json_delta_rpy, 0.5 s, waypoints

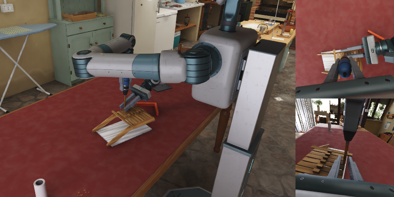R 539 49 859, 16 90 -40, 98 -18 -1, 27. L 537 44 984, 1 0 -100, -28 -96 0, 36. Camera -262 1065 1594, 48 -75 -46, -82 -56 6

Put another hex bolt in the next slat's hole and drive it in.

{"right": {"position": {"x": -10.5, "y": -55.6, "z": 30.0}, "rotation": {"roll": -0.7, "pitch": 0.0, "yaw": 0.0}}, "left": {"position": {"x": 0.2, "y": -14.4, "z": 62.0}, "rotation": {"roll": -0.1, "pitch": 0.0, "yaw": 0.0}, "grip": 0.00}}
